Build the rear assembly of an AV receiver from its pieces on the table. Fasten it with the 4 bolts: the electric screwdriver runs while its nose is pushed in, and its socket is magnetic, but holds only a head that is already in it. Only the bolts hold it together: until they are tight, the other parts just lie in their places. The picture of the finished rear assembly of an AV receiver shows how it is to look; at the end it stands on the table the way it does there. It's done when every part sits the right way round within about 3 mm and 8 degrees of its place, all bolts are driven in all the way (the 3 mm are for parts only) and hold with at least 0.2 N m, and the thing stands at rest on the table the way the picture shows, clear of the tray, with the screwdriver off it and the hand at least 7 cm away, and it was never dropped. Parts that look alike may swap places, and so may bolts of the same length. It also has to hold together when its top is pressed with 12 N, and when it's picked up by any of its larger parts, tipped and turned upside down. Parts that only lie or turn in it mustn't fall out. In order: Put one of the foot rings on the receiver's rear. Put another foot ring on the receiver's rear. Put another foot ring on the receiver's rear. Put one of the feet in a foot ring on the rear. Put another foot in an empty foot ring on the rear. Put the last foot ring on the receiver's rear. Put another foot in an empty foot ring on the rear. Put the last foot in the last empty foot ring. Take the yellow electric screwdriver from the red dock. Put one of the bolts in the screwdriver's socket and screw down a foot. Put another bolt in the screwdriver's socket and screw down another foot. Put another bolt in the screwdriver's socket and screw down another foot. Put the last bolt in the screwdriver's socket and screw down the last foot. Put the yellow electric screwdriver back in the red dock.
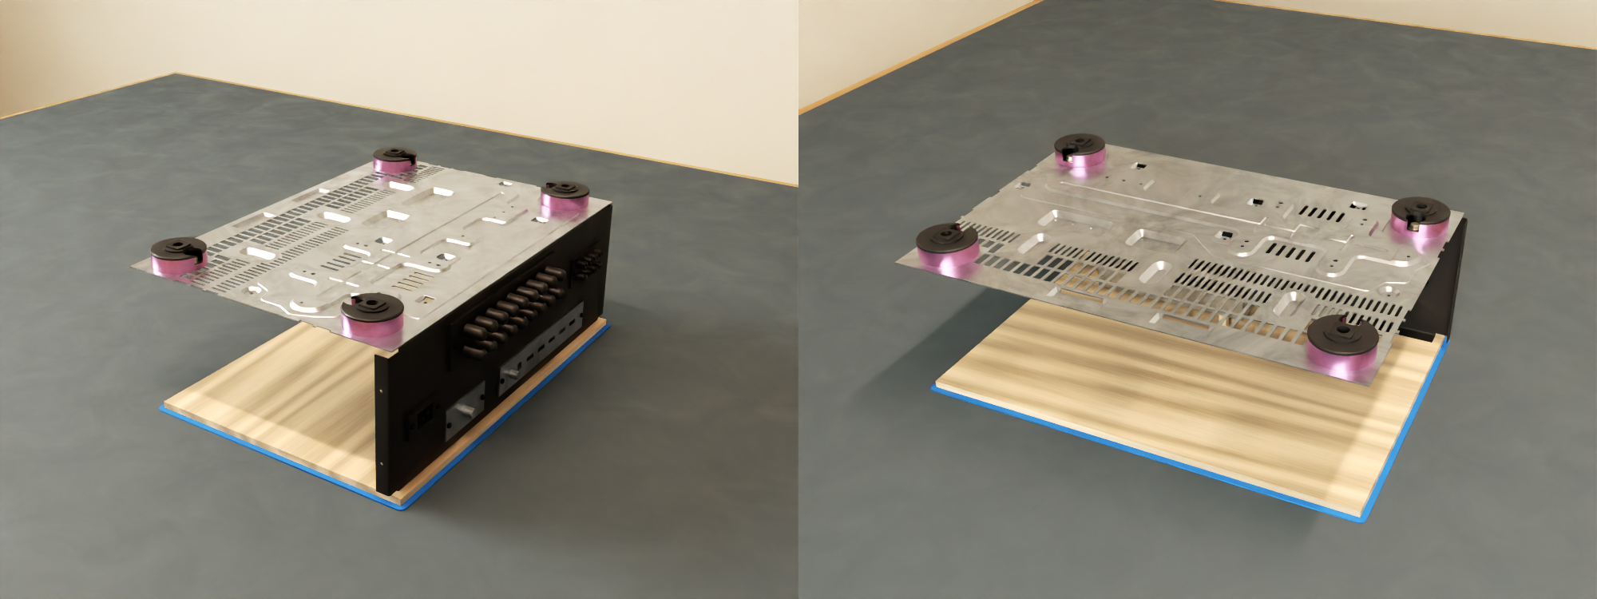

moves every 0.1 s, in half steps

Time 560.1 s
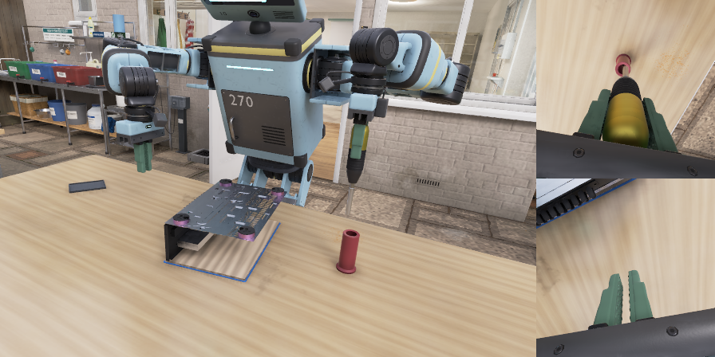C519 R424571458500600500454500411009e387505525 L551547428500600499538501593036e611509473

L514530492
L503518497
L500506500
hold
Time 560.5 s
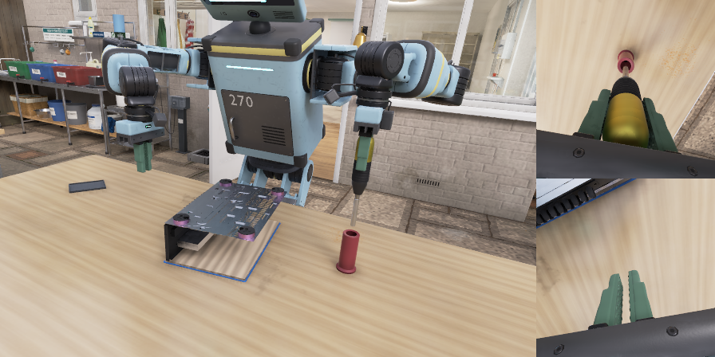C519 R424571458500600500454500411009e387505525 L553552427500600499538501593036e612510474

hold
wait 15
L500506500
L500520500
L500538500
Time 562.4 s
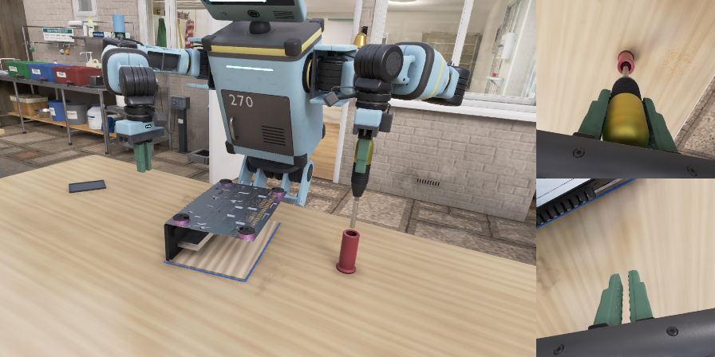C519 R424571458500600500454500411009e387505525 L553554427500600499537501593036e612510474

L500556500
L501566501
L501568501
L500562500
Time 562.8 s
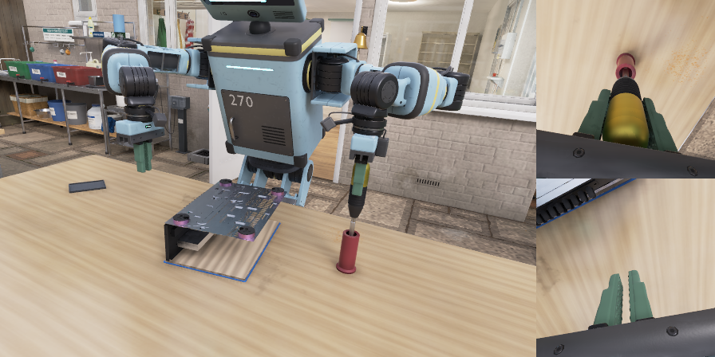C519 R424571458500600500454500411009e387505525 L553568427500600499538501593036e613513475

L500552500
L500536500
L500522500
L500514500
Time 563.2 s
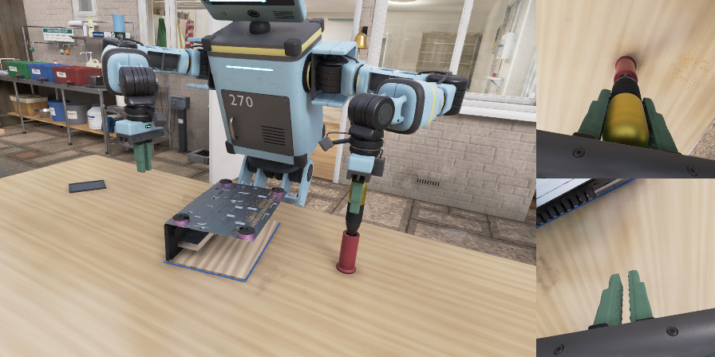C519 R424571458500600500454500411009e387505525 L553577427500600499538501593036e613515475

L500510500
L500508500
L500508503
L499506501
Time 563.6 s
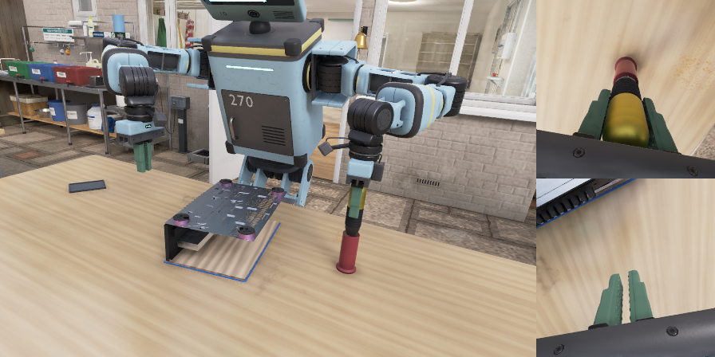C519 R424571458500600500454500411009e387504525 L553579427500600499538501593036e613515475

hold
hold
hold
hold
L500506500500500500526
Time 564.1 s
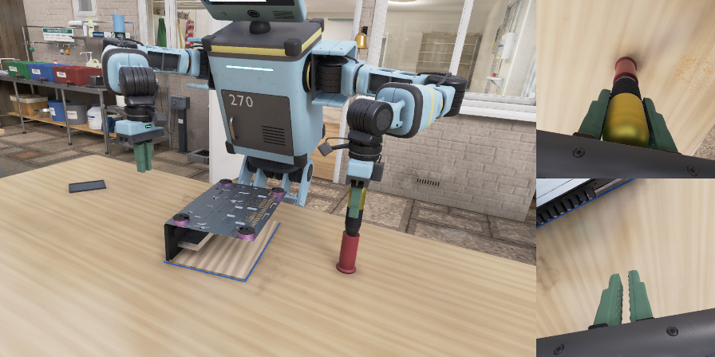C519 R424571458500600500454500411009e387505525 L553579427500600499538501593037e612515475

hold
hold
hold
hold
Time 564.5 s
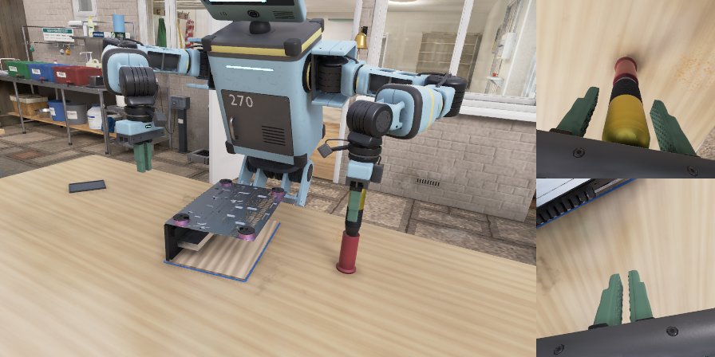C519 R424571458500600500454500411009e387505525 L553580427500600499538501593062e612516475

L500490500
L501476501
L501460501
L501448501
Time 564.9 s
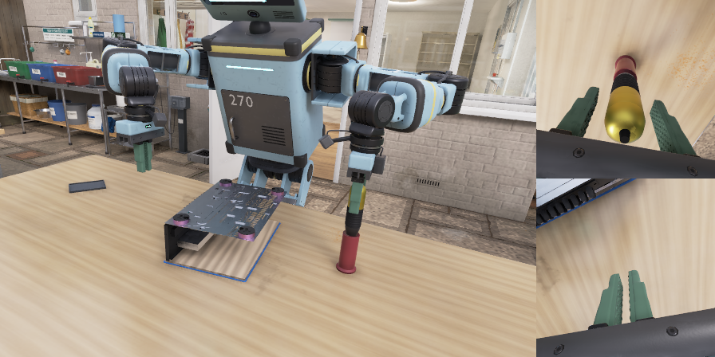C519 R424571458500600500454500411009e387505525 L553574427500600499538501593062e613515475

L500438500
L499432501
L499434499e499482496
L500442500
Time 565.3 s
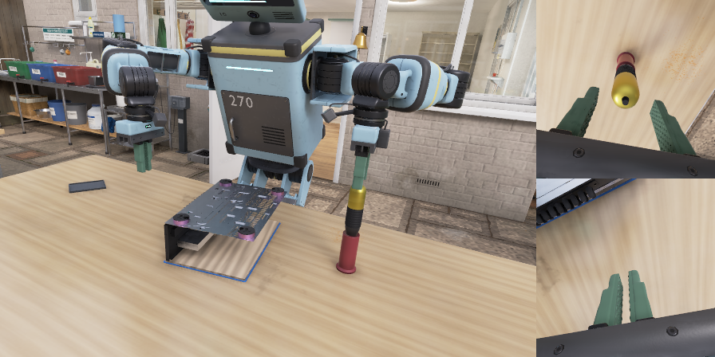C519 R424572458500600500454500411009e387505525 L553560427500600499538501593062e613511475

L503456500
L500468500
L500484500
hold
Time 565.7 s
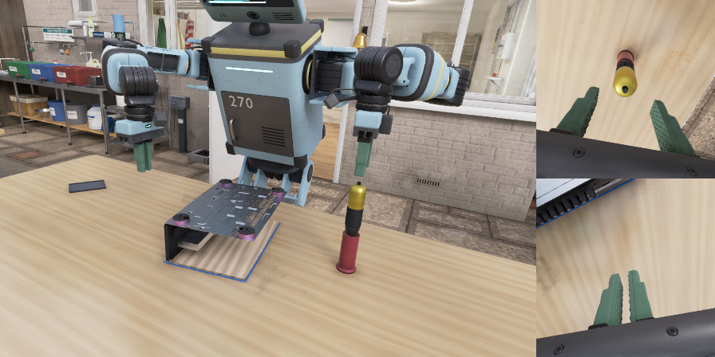C519 R424571458500600500454500411009e387505525 L553554427500600499537501593062e613510474

L500498500
hold
hold
hold
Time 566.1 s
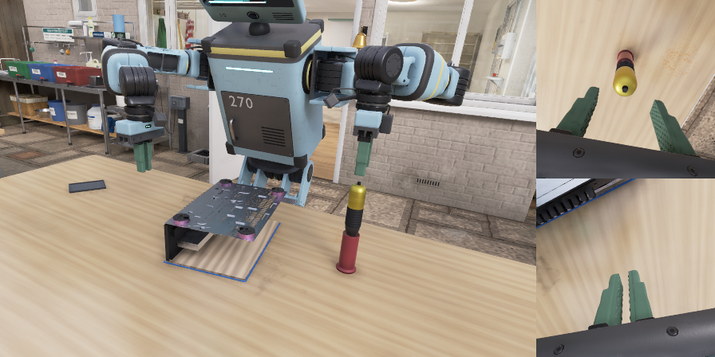C519 R424571458500600500454500411009e387505525 L553554427500600499537501593062e613510474

hold
hold
hold
hold
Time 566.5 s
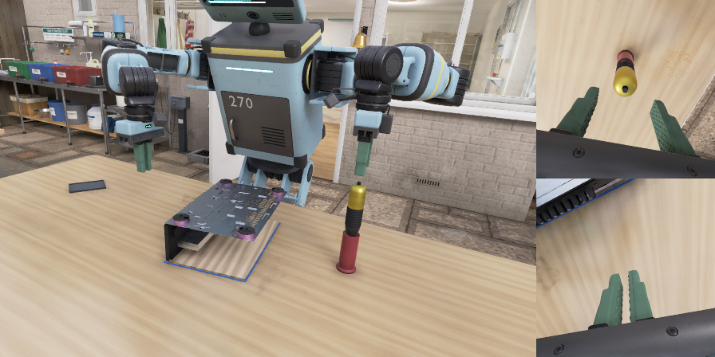C519 R424571458500600500454500411009e387505525 L553554427500600499537501593062e613510474

done
